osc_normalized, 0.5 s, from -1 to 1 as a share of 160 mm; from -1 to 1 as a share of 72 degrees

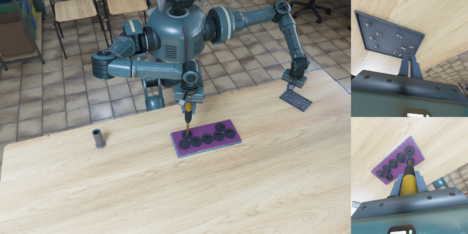R 415 -76 221, 0 2 -100, -42 -91 -1, 30. L 289 565 45, -15 22 -96, -86 -52 1, 7. Base. Camera 1074 -352 1031, -61 20 -77, 31 95 1

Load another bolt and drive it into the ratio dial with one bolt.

[-0.005, -0.050, -0.081, -0.007, -0.002, 0.002, 1.00, -0.049, 0.114, -0.056, 0.015, -0.001, -0.001, 0.84, 0.000, 0.000, 0.000]
